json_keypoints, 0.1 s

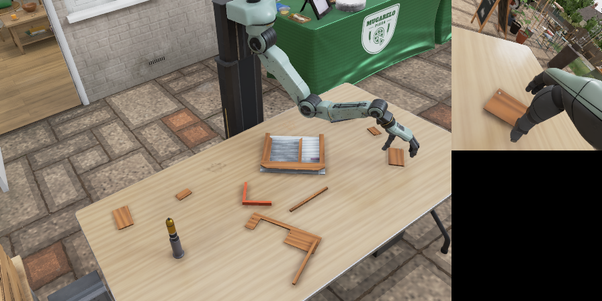R 755 243 68, -1 0 -100, 82 57 -1, 100, tips 19 -5 149, 27 112 150, 5 117 150, -16 116 145. Base. Camera 1495 -1218 1331, -65 43 -63, 61 79 -10
{"arm": {"points": [755.8, 242.5, 187.8, 705.5, 208.4, 68.1, 804.3, 276.8, 67.4], "thumb": [19.1, -4.8, 148.9], "index": [26.9, 112.3, 150.3], "middle": [5.2, 116.8, 150.0], "ring": [-16.2, 115.6, 145.0]}, "base": [0.0, 0.0, 0.000]}

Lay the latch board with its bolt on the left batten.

{"arm": {"points": [745.9, 256.1, 164.5, 701.8, 226.2, 44.7, 788.5, 286.3, 44.3], "thumb": [19.1, 1.6, 148.8], "index": [26.9, 102.3, 150.3], "middle": [5.2, 106.2, 150.0], "ring": [-16.2, 105.6, 145.0]}, "base": [0.2, 0.0, 0.000]}
